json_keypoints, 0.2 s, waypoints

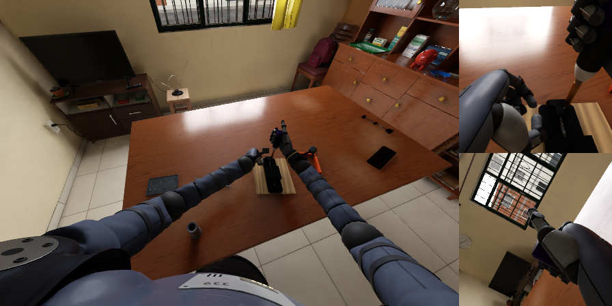R 682 -79 207, 17 96 24, 98 -18 3, 0, tips 64 97 78, 22 42 84, 5 39 79, -11 37 75, -29 43 74. L 642 -79 51, 25 -62 -75, -93 -37 0, 3, tips 18 -34 106, 18 -60 107, 6 -44 74, -10 -41 65, -22 -39 59. Base. Head 9 50. Camera 127 12 695, 63 10 -77, 16 -99 0
{"right": {"points": [662.0, -194.3, 178.2, 672.5, -77.6, 206.3, 692.1, -81.3, 206.9], "thumb": [64.4, 96.6, 78.0], "index": [21.7, 41.7, 84.5], "middle": [4.7, 38.9, 79.4], "ring": [-11.2, 36.9, 74.7], "little": [-28.7, 43.5, 73.7]}, "left": {"points": [611.8, -4.6, 140.2, 631.1, -83.1, 50.8, 652.4, -74.4, 50.8], "thumb": [17.7, -33.7, 105.9], "index": [18.4, -59.9, 107.4], "middle": [5.8, -43.7, 74.0], "ring": [-9.8, -40.6, 65.5], "little": [-21.6, -39.0, 59.4]}, "base": [0.0, 0.0, 0.000], "head": [0.163, 0.873]}

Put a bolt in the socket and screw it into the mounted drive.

{"right": {"points": [662.0, -193.5, 177.8, 672.5, -76.8, 205.4, 692.1, -80.4, 206.0], "thumb": [64.3, 95.4, 79.7], "index": [22.1, 41.4, 77.9], "middle": [4.7, 39.6, 73.0], "ring": [-11.3, 38.2, 70.5], "little": [-28.8, 43.5, 72.4]}, "left": {"points": [611.5, -4.6, 140.4, 630.8, -83.1, 51.0, 652.2, -74.4, 51.0], "thumb": [17.8, -34.1, 106.0], "index": [18.4, -60.0, 107.4], "middle": [5.7, -43.6, 74.1], "ring": [-9.8, -40.6, 65.6], "little": [-21.5, -38.9, 59.4]}, "base": [0.1, 0.0, 0.000], "head": [0.161, 0.873]}
